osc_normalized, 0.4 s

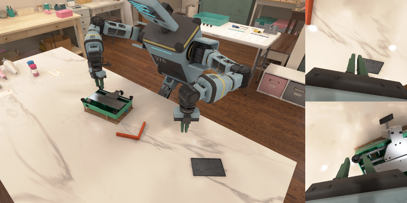R 534 -224 99, 1 0 -100, -1 100 0, 38. L 539 442 137, 0 0 -100, -64 77 0, 7. Base. Camera 1162 777 827, -60 -52 -60, -65 76 1

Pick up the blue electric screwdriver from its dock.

[-0.031, -0.067, 0.310, -0.001, 0.000, 0.308, 0.05, 0.000, 0.000, 0.000, 0.000, 0.000, 0.000, 0.84, 0.000, 0.000, 0.000]
